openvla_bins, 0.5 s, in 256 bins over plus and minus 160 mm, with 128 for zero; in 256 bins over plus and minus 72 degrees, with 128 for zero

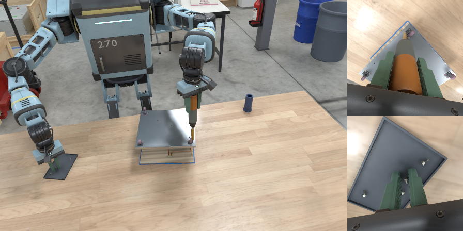R -520 229 1213, 4 78 62, -79 40 -46, 13. L 74 -31 1054, 4 79 62, -84 36 -40, 34. Base. Camera 927, -4 -78 -62

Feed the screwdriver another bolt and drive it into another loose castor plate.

128 127 127 128 128 128 0 129 131 130 128 128 128 2 128 128 128
